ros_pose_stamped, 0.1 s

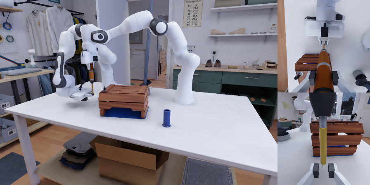R 420 -269 93, -18 98 -4, 98 18 0, 18. L 416 -258 300, 1 -3 -100, -97 -23 0, 31. Camera 1372 523 468, -88 -38 -29, -39 92 -1
right_pose: {position: {x: 0.4197, y: -0.2691, z: 0.0931}, orientation: {x: -0.462, y: -0.553, z: -0.445, w: 0.532}}
right_gripper: {position: 0.0180}
left_pose: {position: {x: 0.4161, y: -0.2579, z: 0.2996}, orientation: {x: 0.784, y: -0.621, z: 0.012, w: 0.007}}
left_gripper: {position: 0.0308}

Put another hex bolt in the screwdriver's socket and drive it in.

right_pose: {position: {x: 0.4195, y: -0.2692, z: 0.0931}, orientation: {x: -0.463, y: -0.552, z: -0.445, w: 0.531}}
left_pose: {position: {x: 0.4156, y: -0.2582, z: 0.3016}, orientation: {x: 0.783, y: -0.622, z: 0.014, w: 0.007}}
left_gripper: {position: 0.0000}
